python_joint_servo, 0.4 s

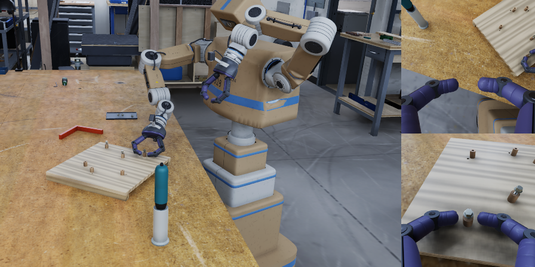R joints 90 3 -120 86 -7 -38 -156, 534 82 797, 67 55 -50, 64 -77 0, 22, tips 0 -20 130, 0 19 130. L joints 157 48 -116 120 -78 16 -111, 428 322 1057, 53 0 -85, 0 -100 0, 23, tips 0 20 130, 0 -19 131. Torso joints 379. Base. Camera 1189 1385 1440, -53 -77 -35, -83 55 5
right.servo_j([1.570, 0.056, -2.096, 1.505, -0.118, -0.668, -2.729])
right.gripper.move(0.022)
right.move_thumb(0.000, -0.020, 0.130)
right.move_index(0.000, 0.019, 0.130)
left.servo_j([2.738, 0.846, -2.026, 2.099, -1.364, 0.283, -1.939])
left.gripper.move(0.023)
left.move_thumb(0.000, 0.020, 0.130)
left.move_index(0.000, -0.019, 0.131)
torso.move(0.379)
base.move(0.000, 0.000, 0.000)

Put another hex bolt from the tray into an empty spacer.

right.servo_j([1.623, 0.084, -2.039, 1.565, -0.202, -0.670, -2.677])
right.gripper.move(0.023)
right.move_thumb(0.000, -0.021, 0.130)
right.move_index(0.000, 0.019, 0.131)
